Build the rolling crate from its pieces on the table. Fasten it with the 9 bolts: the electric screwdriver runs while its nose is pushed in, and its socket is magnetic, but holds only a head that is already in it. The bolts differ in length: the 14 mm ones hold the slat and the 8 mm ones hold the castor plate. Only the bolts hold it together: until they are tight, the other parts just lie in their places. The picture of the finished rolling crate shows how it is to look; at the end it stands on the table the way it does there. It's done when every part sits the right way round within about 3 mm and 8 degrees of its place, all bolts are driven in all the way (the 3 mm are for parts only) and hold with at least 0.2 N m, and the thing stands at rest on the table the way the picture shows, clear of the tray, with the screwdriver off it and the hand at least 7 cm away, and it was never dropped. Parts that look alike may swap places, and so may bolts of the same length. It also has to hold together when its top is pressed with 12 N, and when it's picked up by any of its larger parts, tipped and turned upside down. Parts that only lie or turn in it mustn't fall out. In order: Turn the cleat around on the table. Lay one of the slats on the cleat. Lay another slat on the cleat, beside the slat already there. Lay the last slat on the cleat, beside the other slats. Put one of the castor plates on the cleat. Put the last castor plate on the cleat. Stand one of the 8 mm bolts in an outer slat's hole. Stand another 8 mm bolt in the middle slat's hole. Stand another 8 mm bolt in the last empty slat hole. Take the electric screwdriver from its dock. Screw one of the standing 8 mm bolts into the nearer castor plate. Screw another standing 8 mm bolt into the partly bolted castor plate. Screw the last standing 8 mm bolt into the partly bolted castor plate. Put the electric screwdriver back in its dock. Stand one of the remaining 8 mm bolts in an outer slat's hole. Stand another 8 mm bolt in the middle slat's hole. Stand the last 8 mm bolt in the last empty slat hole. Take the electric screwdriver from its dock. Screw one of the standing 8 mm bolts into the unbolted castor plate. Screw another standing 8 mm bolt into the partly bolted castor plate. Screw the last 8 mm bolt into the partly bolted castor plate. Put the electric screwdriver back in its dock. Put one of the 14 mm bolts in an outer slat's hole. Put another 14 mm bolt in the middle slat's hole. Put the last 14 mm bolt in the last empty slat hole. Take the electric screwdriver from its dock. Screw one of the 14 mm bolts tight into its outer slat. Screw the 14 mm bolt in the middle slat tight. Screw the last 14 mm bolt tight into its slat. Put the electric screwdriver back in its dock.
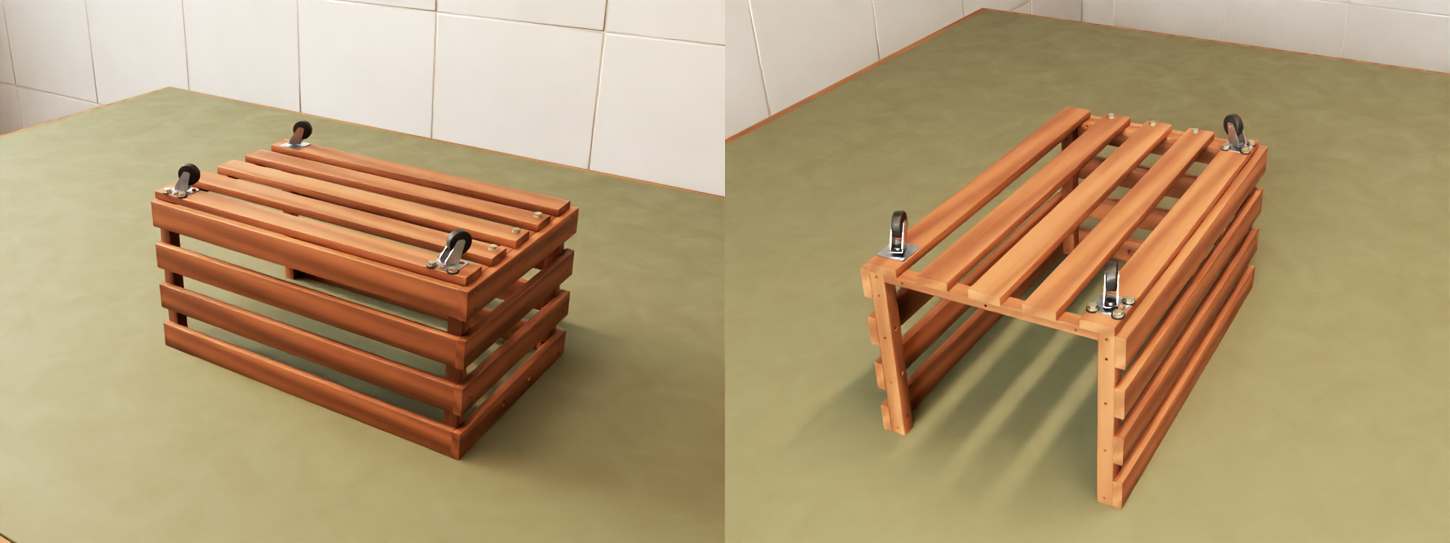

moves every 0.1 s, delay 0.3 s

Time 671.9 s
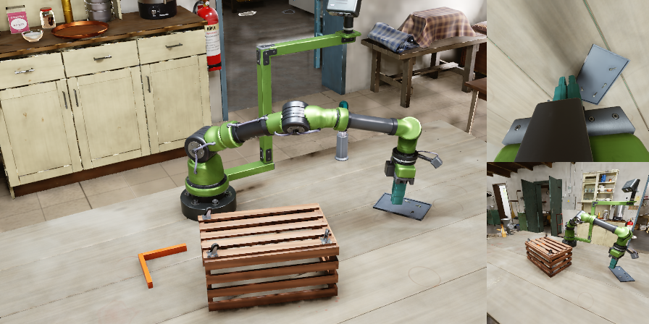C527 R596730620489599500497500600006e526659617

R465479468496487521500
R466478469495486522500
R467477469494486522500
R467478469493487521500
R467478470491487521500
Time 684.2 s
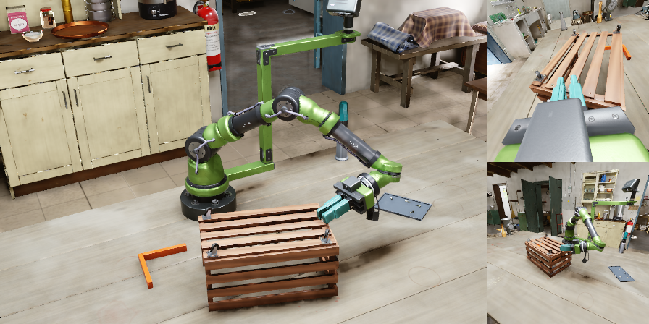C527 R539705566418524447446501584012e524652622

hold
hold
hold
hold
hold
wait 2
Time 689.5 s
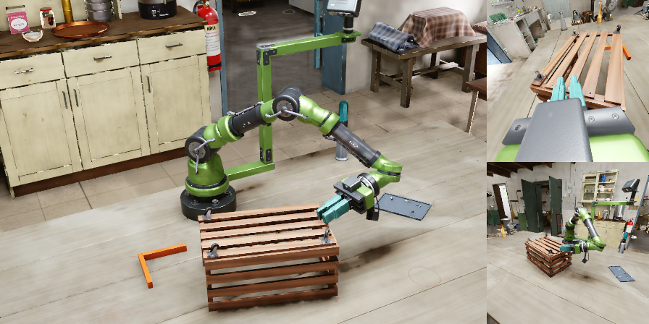C527 R539705566418524447446501584012e524652622

hold
hold
hold
hold
hold
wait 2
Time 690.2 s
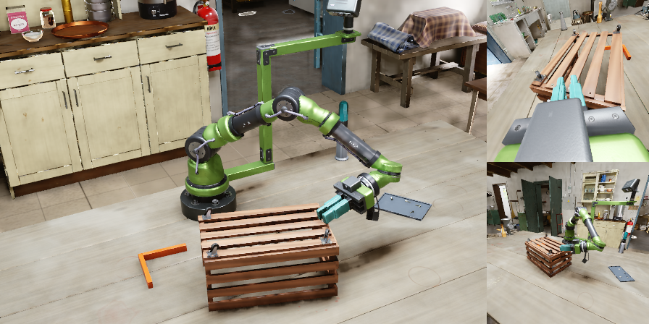C527 R539705566418524447446501584012e524652622

hold
hold
hold
hold
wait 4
R500499500
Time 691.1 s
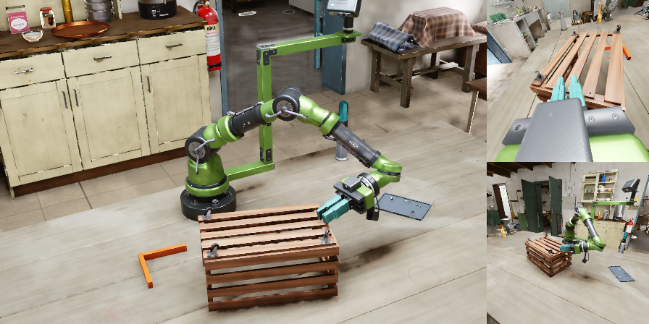C527 R539705566418524447446501584012e524652622

R499497500
R498493499
R498490498
R498488498
R498486499500499500500
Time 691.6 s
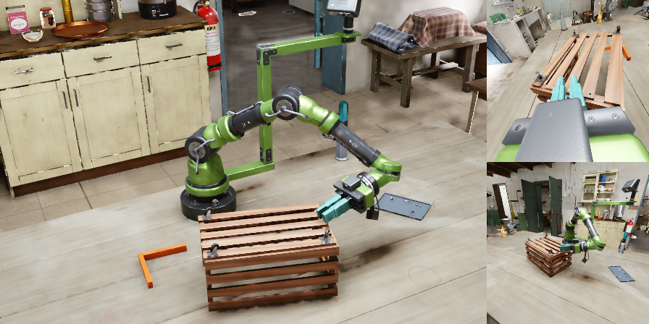C527 R538704565418524447446501584012e523651622

R503487502501495499500
R510491506503490497500
R518497511505484494500
R527504516507477493500
R533510520509472492500
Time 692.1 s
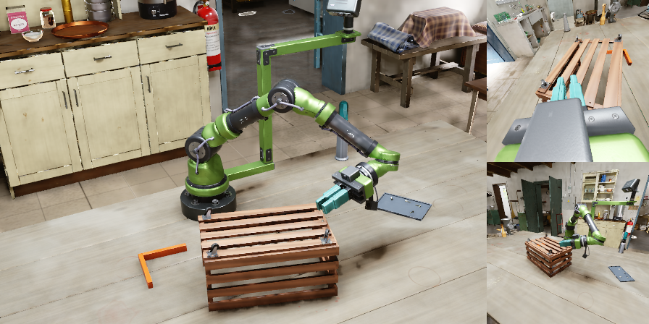C527 R540697566423527442440500580012e520645624

R537515523511469492500
R539518524512468493500e482486496
R539520525513468495500
R539520525513468496500
R541519527514468498500
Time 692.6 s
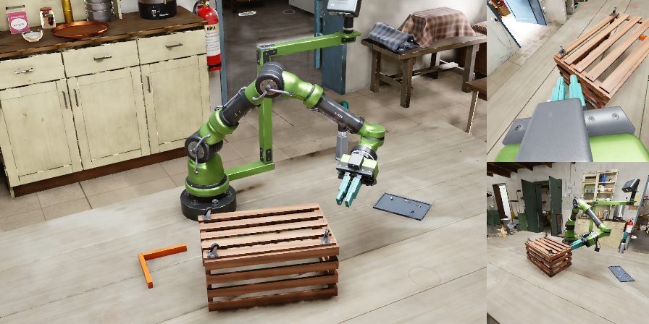C527 R557703577466548419408500539012e511636626

R540519528515468500500
R539519528514468501500
R537519530514468503500
R537519532513468505500e499509482
R536519532513468506500
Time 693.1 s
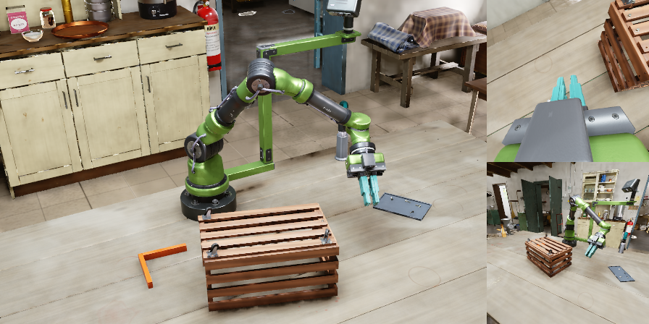C527 R579714592514568428402499479012e505633622

R535520531512468507500
R533519531511467509500
R532517531509467510500
R531516531508468511500
R531518533507468512500e528538493
